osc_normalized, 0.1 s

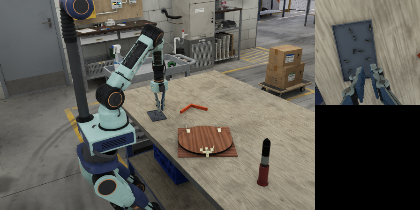R 426 291 828, 0 0 -100, 100 -4 0, 14. Base. Camera -314 -1274 1635, 38 83 -41, 90 -44 -6

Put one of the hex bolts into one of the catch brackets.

[-0.017, 0.123, -0.014, 0.003, 0.000, 0.061, 0.80, 0.000, 0.000, 0.000]
